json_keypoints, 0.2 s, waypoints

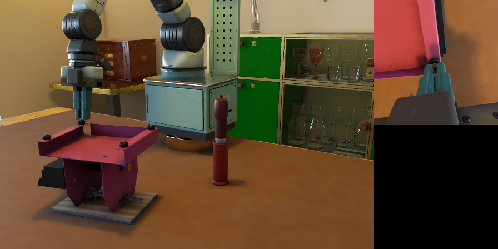R 449 -27 195, 14 5 -99, 34 -94 0, 6. Camera 1062 734 417, -79 -56 -26, -57 82 -2
{"arm": {"points": [431.3, -33.1, 313.4, 444.1, -14.7, 194.8, 452.9, -39.3, 194.8]}}

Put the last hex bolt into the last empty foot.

{"arm": {"points": [431.3, -33.0, 313.5, 440.8, -5.2, 194.9, 456.4, -48.7, 194.9]}}
